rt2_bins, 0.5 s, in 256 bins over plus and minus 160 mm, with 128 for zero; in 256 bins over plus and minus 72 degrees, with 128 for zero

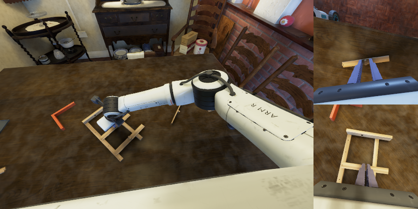R 466 172 34, 28 26 -92, 69 -73 1, 7. L 283 734 23, 1 0 -100, -34 94 0, 27. Base. Head -7 53. Camera 143 -10 591, 60 -8 -80, -13 -99 0

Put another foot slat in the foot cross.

0 128 128 128 128 128 128 212 128 128 126 128 128 128 255 128 128 128 128 128
